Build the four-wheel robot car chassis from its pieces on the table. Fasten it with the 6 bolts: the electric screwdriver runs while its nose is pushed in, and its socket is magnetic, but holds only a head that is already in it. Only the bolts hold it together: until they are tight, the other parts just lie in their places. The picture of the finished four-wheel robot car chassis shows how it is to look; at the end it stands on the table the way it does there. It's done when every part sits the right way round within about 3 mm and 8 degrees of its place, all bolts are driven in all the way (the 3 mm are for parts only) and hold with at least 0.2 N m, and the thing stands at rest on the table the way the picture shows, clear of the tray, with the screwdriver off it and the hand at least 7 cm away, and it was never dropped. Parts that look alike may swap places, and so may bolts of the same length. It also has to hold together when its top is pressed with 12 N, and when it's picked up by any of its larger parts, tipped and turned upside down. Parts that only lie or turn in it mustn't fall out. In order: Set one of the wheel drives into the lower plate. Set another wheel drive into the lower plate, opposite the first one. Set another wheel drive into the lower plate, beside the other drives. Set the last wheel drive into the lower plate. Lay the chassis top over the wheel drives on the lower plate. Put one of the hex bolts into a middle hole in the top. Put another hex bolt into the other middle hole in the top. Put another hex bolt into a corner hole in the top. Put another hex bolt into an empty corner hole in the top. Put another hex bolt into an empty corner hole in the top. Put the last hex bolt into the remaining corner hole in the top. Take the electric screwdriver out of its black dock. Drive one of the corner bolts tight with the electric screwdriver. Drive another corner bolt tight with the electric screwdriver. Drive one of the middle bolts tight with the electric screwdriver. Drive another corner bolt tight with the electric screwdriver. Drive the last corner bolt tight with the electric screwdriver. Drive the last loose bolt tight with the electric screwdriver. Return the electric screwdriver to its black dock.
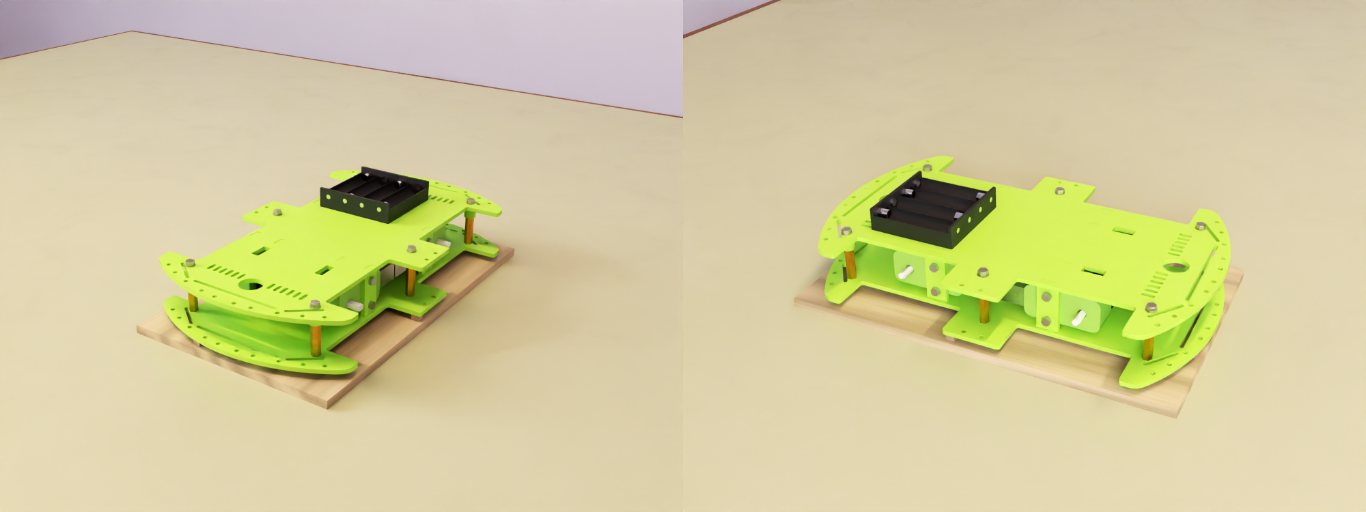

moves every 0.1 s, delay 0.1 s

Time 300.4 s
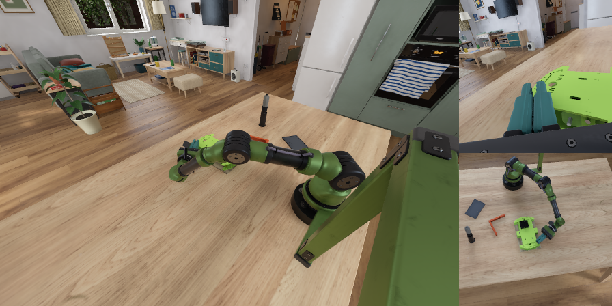C543 R458623406517506598599500483006e504569330

R499501501500501500514
R499501501500501500508
R500501501
hold
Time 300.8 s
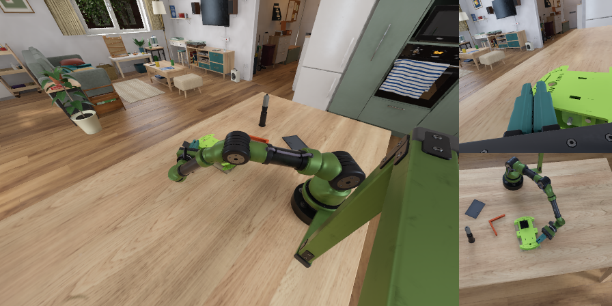C543 R458624406518506598598500482006e504570330

hold
hold
hold
hold
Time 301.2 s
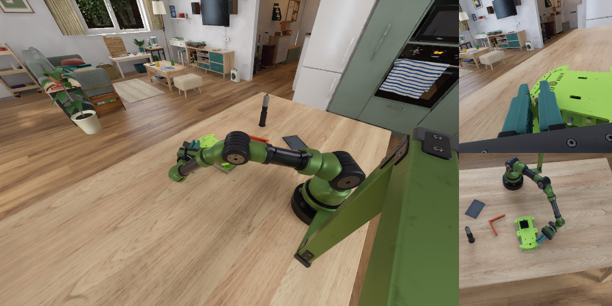C543 R458624406518506598598500482014e504570330

hold
hold
hold
hold
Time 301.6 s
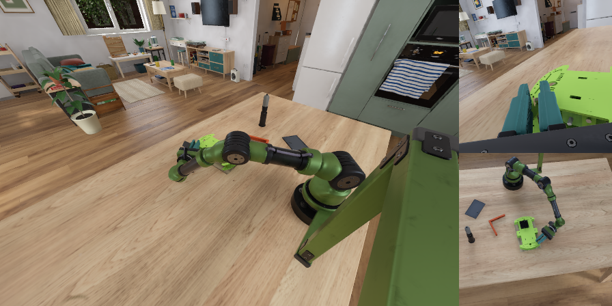C543 R458624406518506598598500482014e504570330

hold
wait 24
R499496498
R499488494
R503479492500502502500
